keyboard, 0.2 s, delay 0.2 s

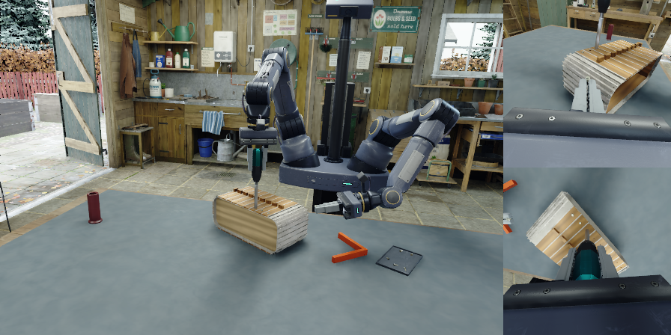R 26 301 1062, 1 100 -2, -99 1 -15, 31. L 227 430 1041, -98 19 -2, -2 0 100, 2. Base. Camera 567, 1 28 96, 100 -3 0

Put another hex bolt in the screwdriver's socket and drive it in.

R> d2 r6 j1 x31 L> x2
